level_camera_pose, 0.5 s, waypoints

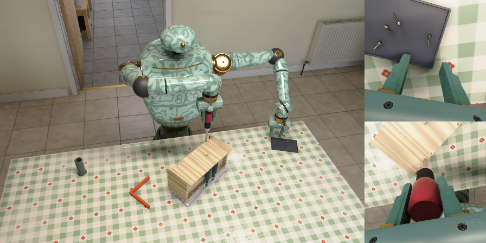R 133 989 1119, 0 100 0, -98 0 -19, 36. L 552 1275 1309, -1 100 0, -99 -1 16, 44. Base. Camera 1318, 1 67 74, 100 -1 0
R533747530500600500402500481036 L638819577499600500401499516044 B500500500

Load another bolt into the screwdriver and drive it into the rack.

R533748530500600500402500481000 B500501500
